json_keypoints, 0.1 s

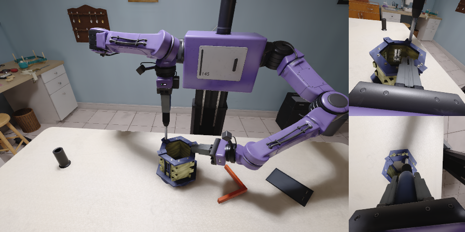R 363 -200 305, 0 1 -100, -100 -7 0, 34. L 407 -80 149, -27 -93 -25, -96 29 -1, 2. Base. Camera 889 -95 620, -82 -12 -56, -15 99 1
{"right": {"points": [363.0, -201.3, 425.3, 390.0, -198.4, 305.3, 336.1, -202.3, 305.3]}, "left": {"points": [439.7, 31.8, 178.9, 396.3, -76.5, 148.8, 417.3, -82.7, 148.9]}, "base": [0.0, 0.0, 0.000]}

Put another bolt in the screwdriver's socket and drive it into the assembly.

{"right": {"points": [365.1, -202.2, 420.2, 386.5, -198.6, 300.0, 342.0, -201.8, 300.3]}, "left": {"points": [440.1, 30.7, 175.3, 396.2, -77.2, 144.1, 418.2, -83.7, 144.2]}}
